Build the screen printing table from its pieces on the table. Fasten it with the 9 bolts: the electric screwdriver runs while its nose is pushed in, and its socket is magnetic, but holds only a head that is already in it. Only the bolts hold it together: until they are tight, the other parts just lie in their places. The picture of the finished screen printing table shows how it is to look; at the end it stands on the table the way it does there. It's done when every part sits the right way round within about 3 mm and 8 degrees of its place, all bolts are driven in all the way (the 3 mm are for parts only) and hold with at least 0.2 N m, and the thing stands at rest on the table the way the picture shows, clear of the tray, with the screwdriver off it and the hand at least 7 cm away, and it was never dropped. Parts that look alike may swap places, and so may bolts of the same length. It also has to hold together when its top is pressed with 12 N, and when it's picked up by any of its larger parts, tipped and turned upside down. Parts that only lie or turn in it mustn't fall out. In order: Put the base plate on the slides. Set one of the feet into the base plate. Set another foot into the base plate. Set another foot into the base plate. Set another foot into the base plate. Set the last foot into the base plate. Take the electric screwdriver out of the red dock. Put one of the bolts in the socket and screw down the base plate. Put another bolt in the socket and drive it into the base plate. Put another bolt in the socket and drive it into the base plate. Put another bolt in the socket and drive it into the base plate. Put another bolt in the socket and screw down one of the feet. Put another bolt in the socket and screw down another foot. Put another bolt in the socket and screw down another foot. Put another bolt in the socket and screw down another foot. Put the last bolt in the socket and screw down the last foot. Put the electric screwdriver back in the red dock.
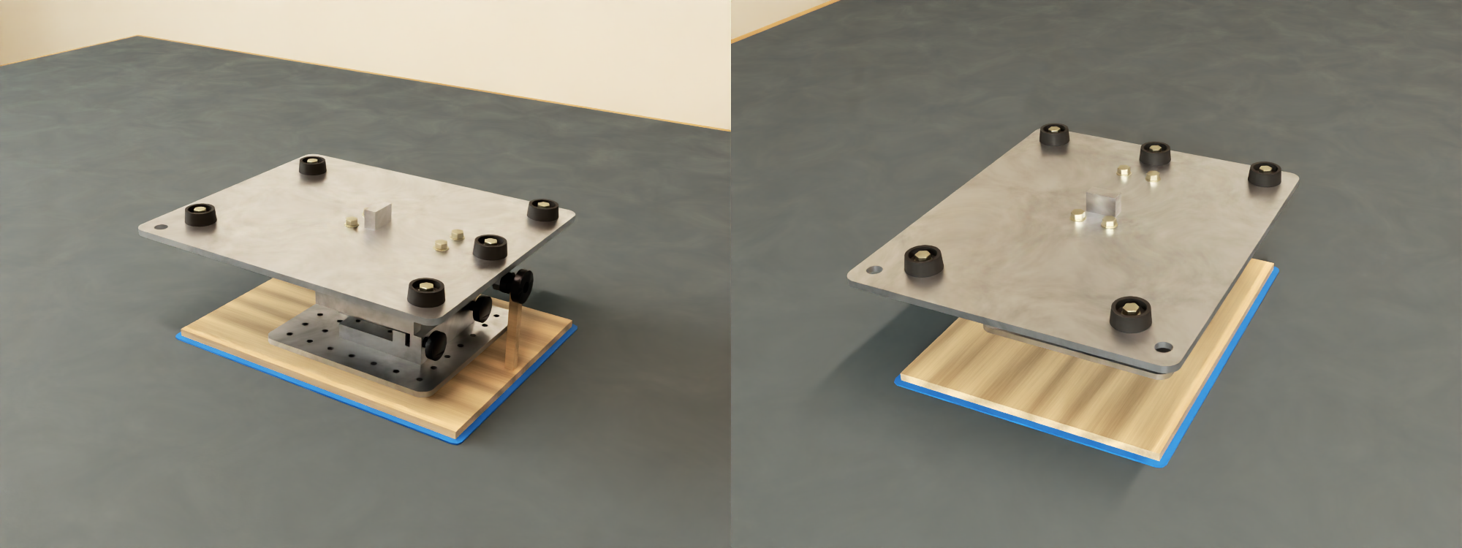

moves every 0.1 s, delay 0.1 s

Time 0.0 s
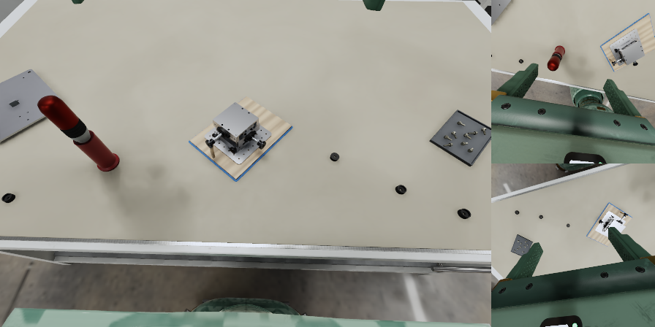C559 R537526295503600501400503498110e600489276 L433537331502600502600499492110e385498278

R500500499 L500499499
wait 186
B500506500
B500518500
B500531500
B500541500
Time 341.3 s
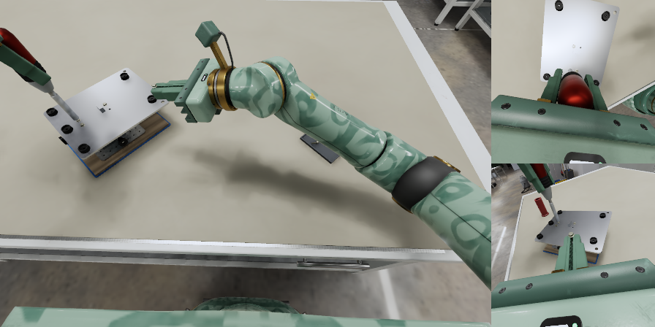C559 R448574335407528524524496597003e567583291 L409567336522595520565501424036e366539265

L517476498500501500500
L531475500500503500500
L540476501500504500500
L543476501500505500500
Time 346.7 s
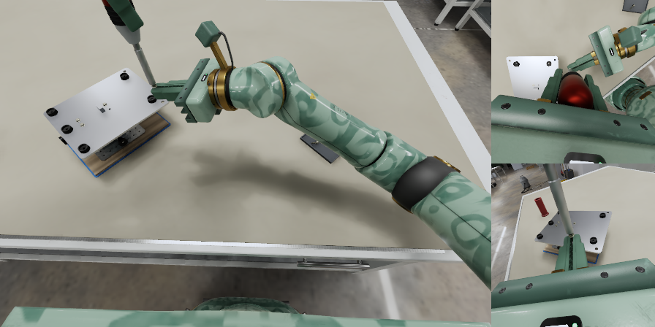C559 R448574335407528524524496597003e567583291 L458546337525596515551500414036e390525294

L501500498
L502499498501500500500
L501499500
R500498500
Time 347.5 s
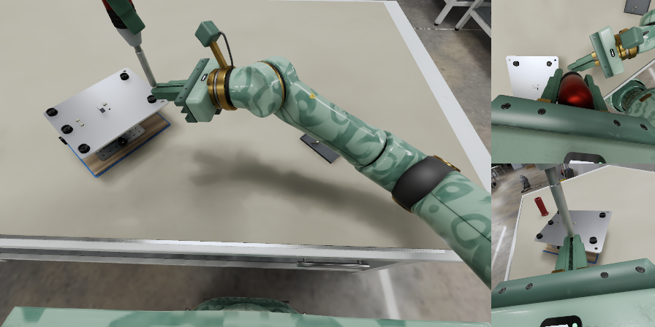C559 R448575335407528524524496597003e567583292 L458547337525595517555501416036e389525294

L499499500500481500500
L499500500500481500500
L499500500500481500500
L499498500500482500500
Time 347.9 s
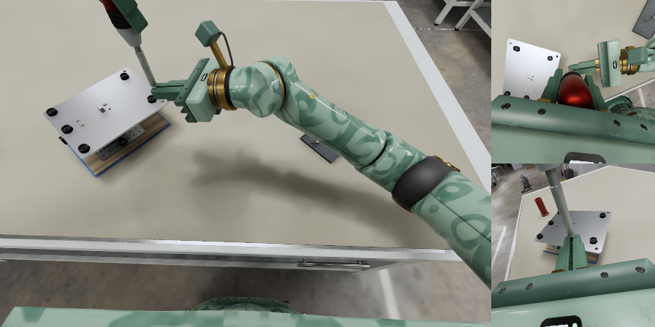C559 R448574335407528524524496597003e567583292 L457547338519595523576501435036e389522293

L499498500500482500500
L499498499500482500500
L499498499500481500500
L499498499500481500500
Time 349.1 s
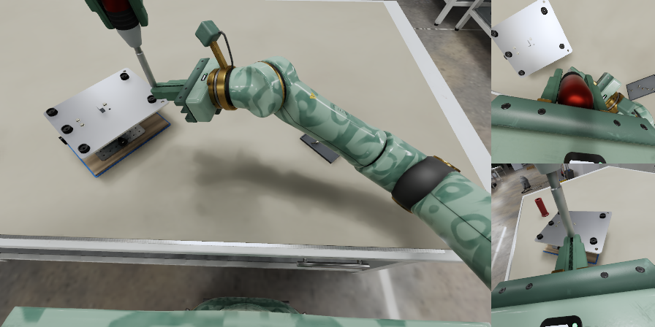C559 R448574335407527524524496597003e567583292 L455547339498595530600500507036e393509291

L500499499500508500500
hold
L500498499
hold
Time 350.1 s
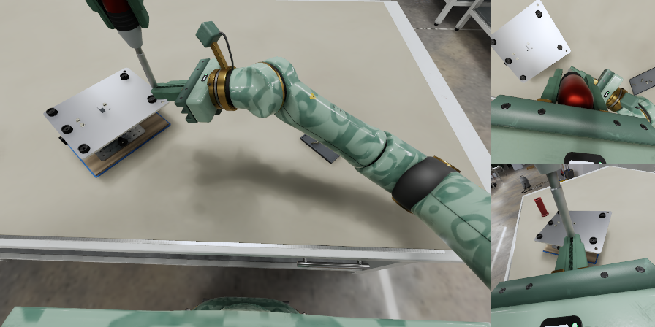C559 R448575335407527524524496597003e567583291 L455547339501595530600500498036e392506289

hold
hold
hold
hold
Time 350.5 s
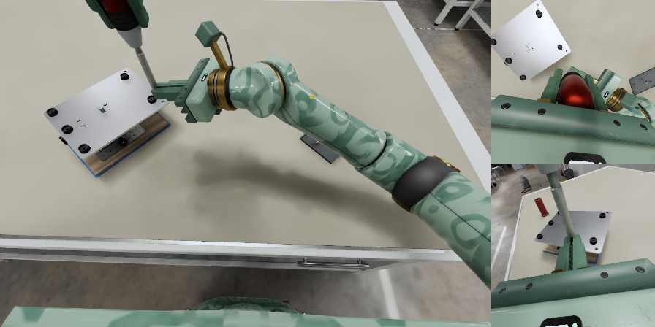C559 R448575335407528524524496597003e567583291 L455547339501595530600500498036e392504288

hold
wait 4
L500498499500501501500
hold
L500497499
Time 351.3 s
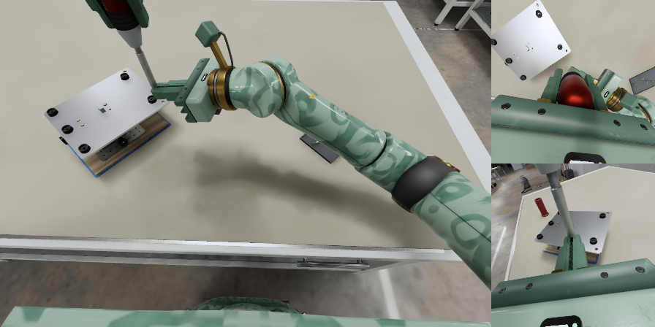C559 R448574335407528524524496597003e567583292 L455547339501595530600500497036e392504288

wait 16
R501501499500500500514
R501501499500500500513
R500500499
hold
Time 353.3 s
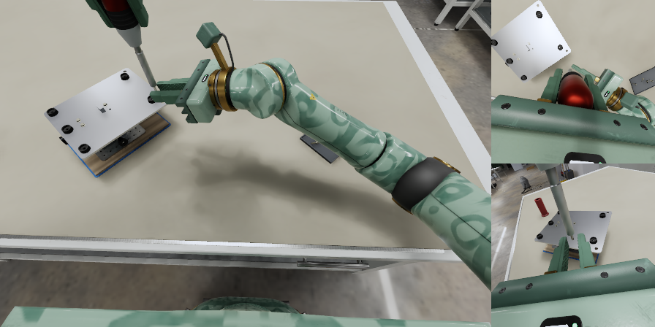C559 R449575335407527524524496597016e567583291 L455547339500595530600501497036e392504288

hold
R501499499
R506497498 L501494499
R516495496 L501487500500501499500
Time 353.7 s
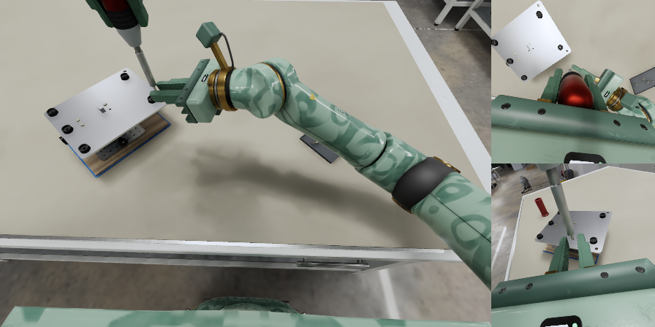C559 R449575335407527524524496597016e567583291 L455547339500595530600501497036e392504288

R529498495496501497495 L493490501499508500500
R542506496488502491500 L479502504498519501500
R549513499481505486500 L468514506498528500500
R552519501477507483500 L463521507498532500500
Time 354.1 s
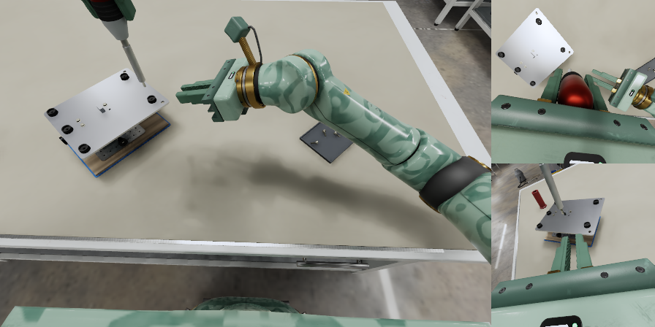C559 R463576335410538523527505596011e577581291 L450546341506596527597501477036e389506287

R554521501476509481500 L462522506499533500500
R554522502476510480500 L463522505500533500500
R554522502477512480500 L465521504501532499500
R555522503478514479500 L468519504502530499500
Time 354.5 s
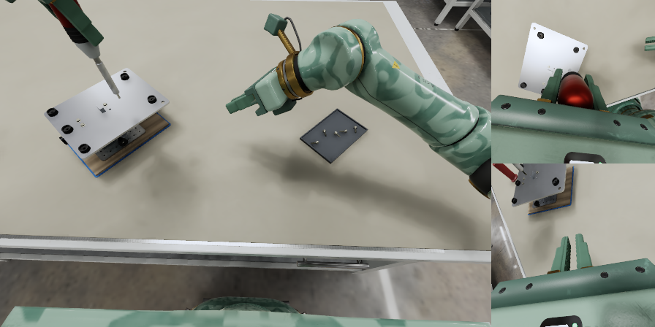C559 R486587337428567516545528585011e591571292 L434556342518596520575500434036e377521281

R556521503479515478500 L476515504502523499500
R557519502480516478500 L485511502502514499500
R557519501482517477500 L492506501501507500500
R555520500484518476500 L497502500
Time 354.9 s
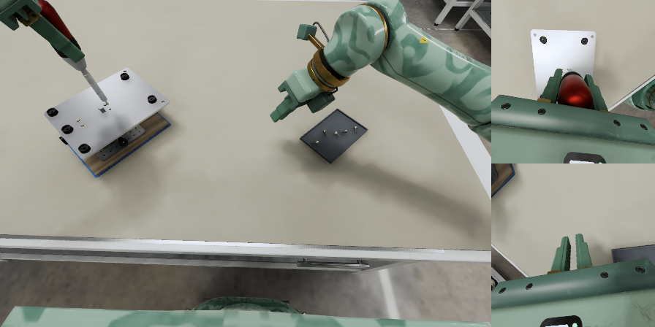C559 R511599339455589506572532562011e598560292 L424563343525595516552500415036e373529277

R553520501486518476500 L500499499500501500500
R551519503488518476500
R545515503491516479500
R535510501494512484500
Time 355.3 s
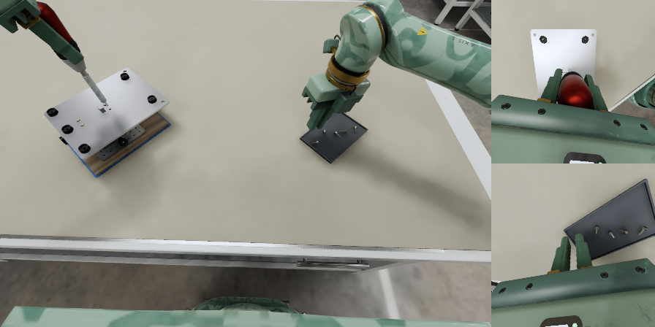C559 R535609341488599495593513535011e600552294 L424563344526595515551500414036e372530277

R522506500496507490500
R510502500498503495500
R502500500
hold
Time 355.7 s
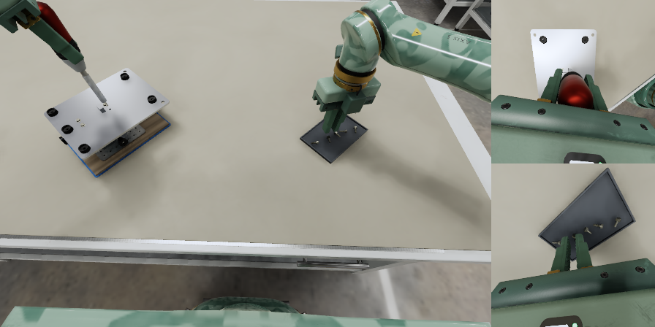C559 R543612341499600491597503526011e599549295 L424563344526595515551500414036e372530277

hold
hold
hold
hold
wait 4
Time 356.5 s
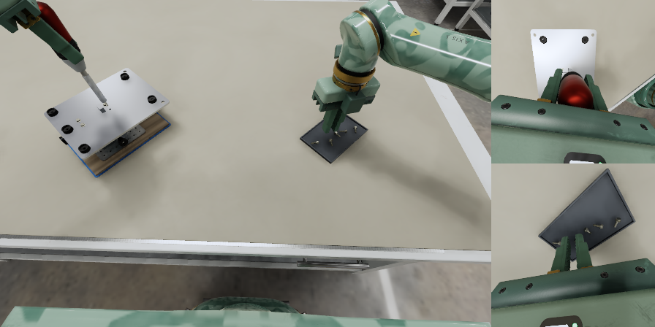C559 R543612341500600491597503526011e599549295 L424563344526595515551500414036e372530277

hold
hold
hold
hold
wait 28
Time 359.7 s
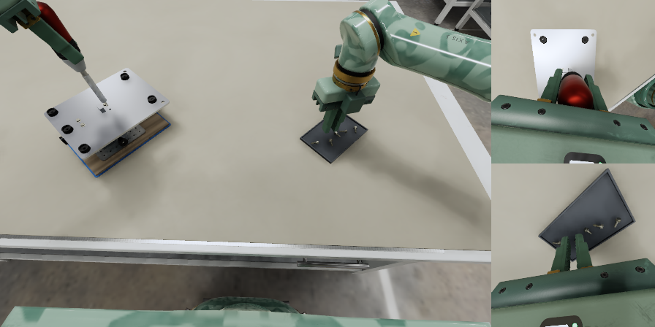C559 R543612341500600491597503526011e599549295 L424563344526595515551500414036e372530277

hold
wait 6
R503496500500501500500 L499501500
R507491500500503500500 L498505500
R515486502501507500500 L499506500
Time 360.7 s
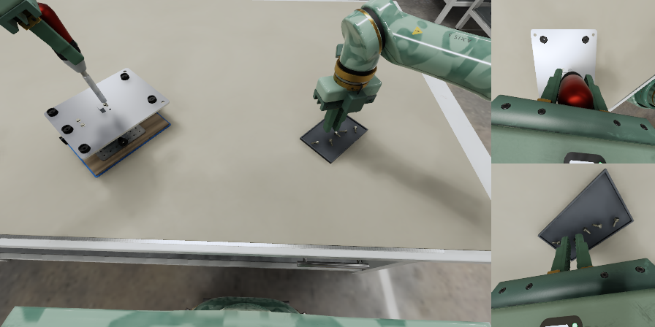C559 R544611341499600491597503525011e599548295 L424564344525595516551500414036e372530277

R526484503500511500500 L500505500
R533492504500513500500 L500504499
R534505505500514500500 L500503499
R527513504500511500500
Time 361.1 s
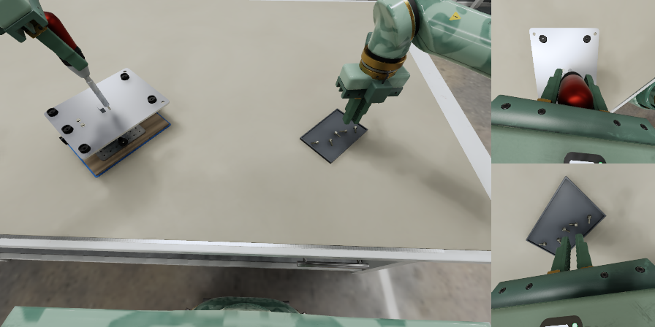C559 R556607344498600492600503508011e605546291 L424567344525595516551501414036e372531276

R517514502500507500500
R509509500500504499500 L500499499
hold
hold
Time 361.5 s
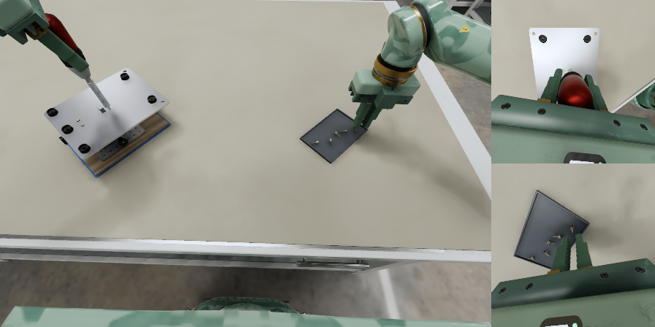C559 R563612345497600491600502498011e608548288 L424568344525595516551500414036e372531276

R500500499
hold
Le500504501
hold
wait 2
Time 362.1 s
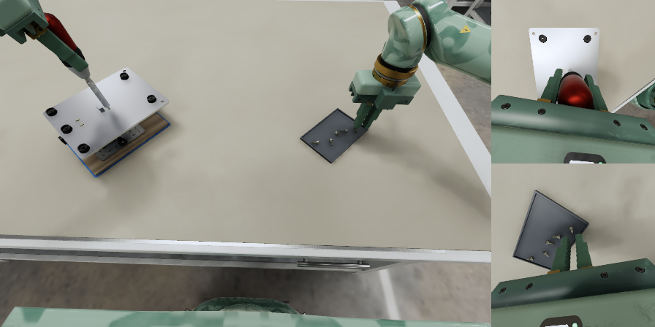C559 R563612344498600491600502498011e608548288 L424567344525595516551500414036e372532276

hold
hold
hold
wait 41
R500499499500500500497
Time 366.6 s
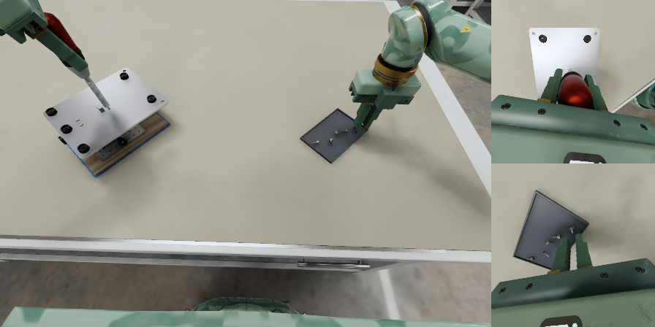C559 R563612344498600492600502498011e608548288 L424567344525595516551500414036e372532276

R500502499500501500500 L500500499
R499506499500503500500 L500502499
R499510499500503500500 L500504499
R500510498500502500500 L500505499
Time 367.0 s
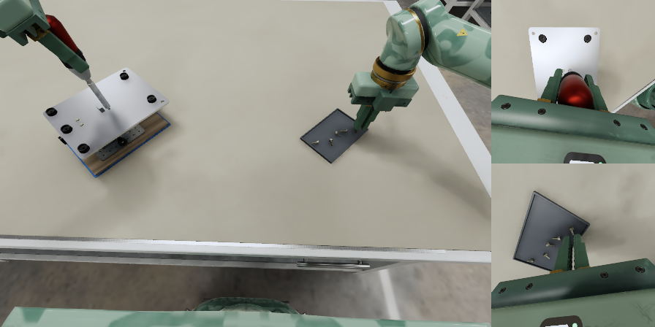C559 R563614344498600491600502496005e608549288 L424568344525595516551501414036e372532276

R500507499 L500506499
R500505500501501500500 L500506499
hold
R500500501
